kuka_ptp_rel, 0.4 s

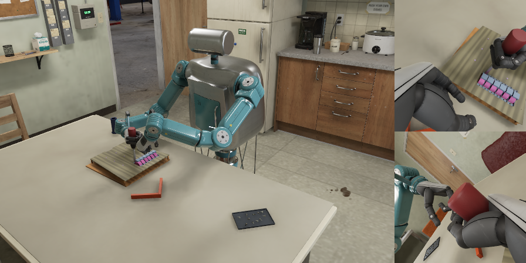R joints 32 22 -18 82 110 -71 13, 480 -75 170, -50 87 -3, 87 49 -8, 0, tips 35 65 102, 20 38 67, 5 38 65. L joints 65 13 -37 75 70 -99 34, 510 35 179, -66 -34 -68, -74 44 50, 14, tips 15 -26 124, 15 -68 125, 7 -44 74. Torso joints 267. Base. Camera 1224 1212 899, -58 -69 -43, -76 65 -3

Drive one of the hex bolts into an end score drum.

R: PTP_REL {A1 0.25, A2 0.11, A3 0.11, A4 -0.33, A5 0.17, A6 -0.26, A7 -0.07}
R: SET_middle({middle_x 1.2, middle_y -0.1, middle_z 0.7})
L: GRIP(14.2)
